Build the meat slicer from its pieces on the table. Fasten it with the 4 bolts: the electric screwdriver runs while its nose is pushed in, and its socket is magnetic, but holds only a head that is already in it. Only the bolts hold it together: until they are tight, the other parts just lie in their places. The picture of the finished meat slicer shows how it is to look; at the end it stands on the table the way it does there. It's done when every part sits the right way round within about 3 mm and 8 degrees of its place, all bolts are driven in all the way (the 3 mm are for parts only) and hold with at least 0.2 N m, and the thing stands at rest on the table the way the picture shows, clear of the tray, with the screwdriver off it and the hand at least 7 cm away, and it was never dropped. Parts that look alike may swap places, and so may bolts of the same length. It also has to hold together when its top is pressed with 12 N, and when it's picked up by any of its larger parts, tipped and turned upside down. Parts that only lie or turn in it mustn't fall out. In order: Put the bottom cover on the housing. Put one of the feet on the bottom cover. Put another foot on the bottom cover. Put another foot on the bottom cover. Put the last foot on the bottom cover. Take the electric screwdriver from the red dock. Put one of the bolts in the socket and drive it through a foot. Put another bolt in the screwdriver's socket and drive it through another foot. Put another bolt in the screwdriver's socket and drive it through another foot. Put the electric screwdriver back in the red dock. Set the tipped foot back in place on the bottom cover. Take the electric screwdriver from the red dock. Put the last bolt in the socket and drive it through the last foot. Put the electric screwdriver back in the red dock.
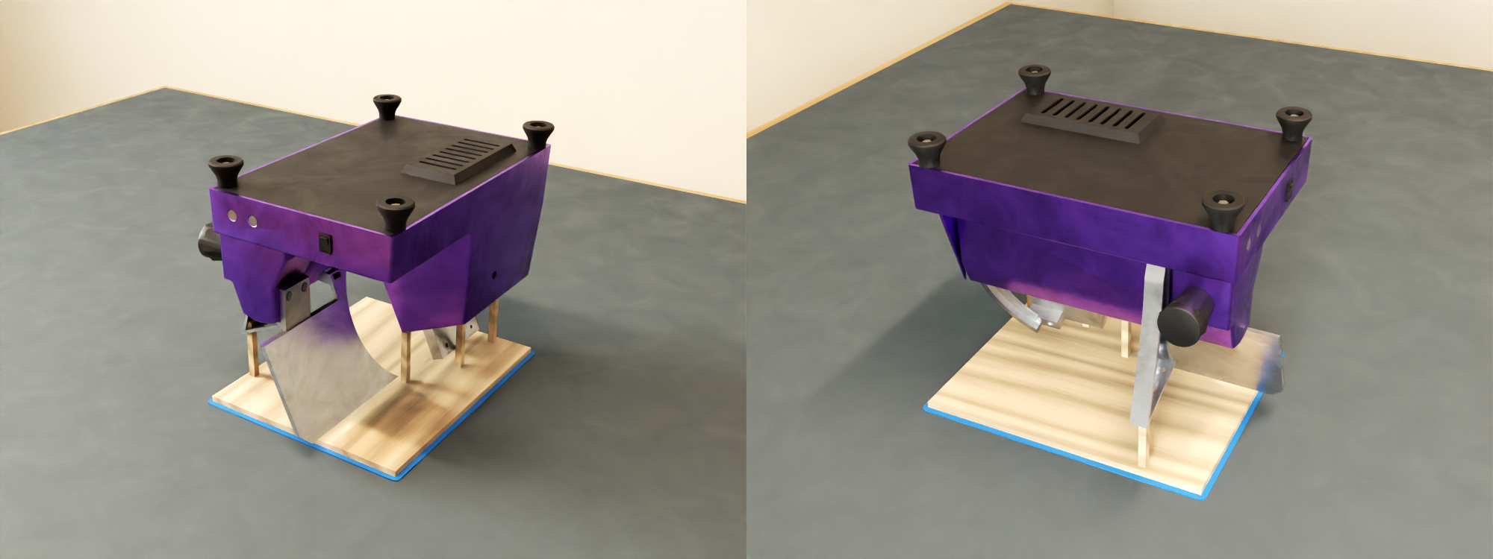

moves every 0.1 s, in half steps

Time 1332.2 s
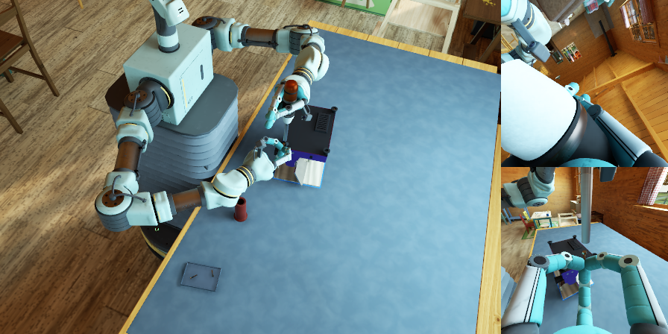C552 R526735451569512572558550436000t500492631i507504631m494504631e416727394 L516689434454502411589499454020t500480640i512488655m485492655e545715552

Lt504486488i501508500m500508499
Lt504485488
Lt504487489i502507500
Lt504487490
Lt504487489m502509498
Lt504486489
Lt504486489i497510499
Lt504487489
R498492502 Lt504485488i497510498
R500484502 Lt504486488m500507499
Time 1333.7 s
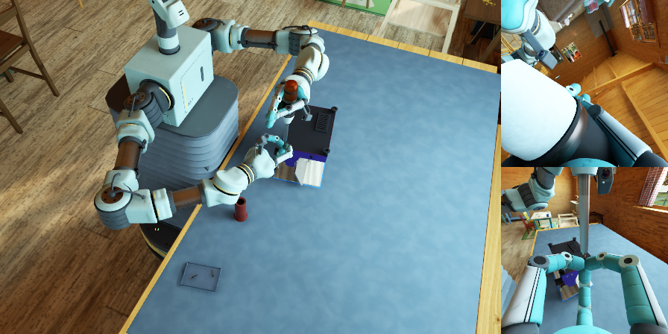C552 R526732450569512572558550436000t500492631i507504631m494504631e417724394 L516689434454502411589499454017t500480640i509490654m485492655e545715551

R497490508 Lt504486488i499509498
R495492508t500503499i496497498m504498498 Lt504486488i500508499
R494492505t500503498i495497497m505497497 Lt504486489
R496494500t500504498i494496496m506496496 Lt504487490
R498494496t500505497i494496495m507496495 Lt504487490i502507500
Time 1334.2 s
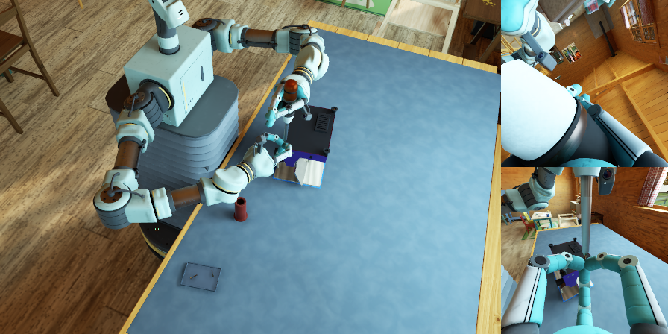C552 R526731451569512572558550436000t500492632i506504632m493504632e416724394 L516689434454503411589499454017t500480640i509490653m485493655e545715552

R502496496i493495494m508495494 Lt504486488i502507500
R506496497t500506496i492495494m509495494 Lt504486488i502507500m499507500
R506496503i491494493m510494493 L500498502500496500500t504485488i502506500
R507494507t500507495i491494492 L502498502500490500500t504487489i503506500
R501494512i490493492m511493492 L504498500500486500500t504487490i503505501m500507499
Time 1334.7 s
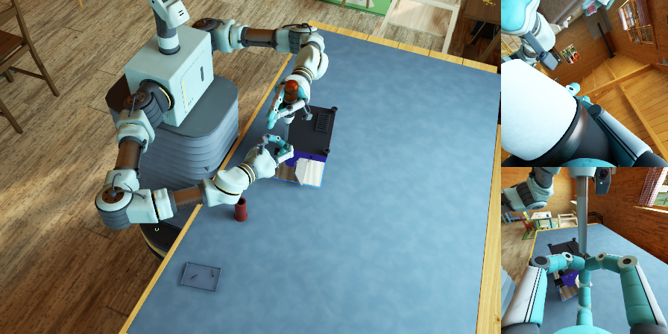C552 R527731450569512572558550436000t500493632i506504632m493504632e417724394 L517689433457503410590499457024t500478638i512489655m480489657e545714552

R497494512i490493491m512493491 L504498500500482500500t504486489m502508499
R491494513t500508494i489492490m513493490 L506498499500482500500t504486489i502506500m503509498
R489494507t500509493i489492489m513493489 L506498501498482500500t504485488m504510498
R490494503i488492489m514493489 L508498501498482500500t504485488i496510498m502509498
R494496497 L508498501498482500500t504485488i498509498m503510498
